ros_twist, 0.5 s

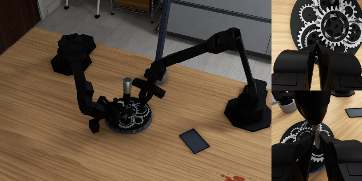R 346 -10 90, -69 46 -56, 56 83 -1, 11. L 241 24 43, 37 -16 -92, -5 -99 15, 0. Camera 1323 502 1231, -66 -31 -68, -41 91 -1

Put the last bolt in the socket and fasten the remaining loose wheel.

right_twist: {linear: {x: 0.001, y: 0.000, z: 0.001}, angular: {x: 0.00, y: 0.01, z: 0.00}}
right_gripper: {position: 0.001}
left_twist: {linear: {x: 0.000, y: 0.000, z: 0.000}, angular: {x: 0.00, y: 0.00, z: 0.00}}
left_gripper: {position: 0.000}
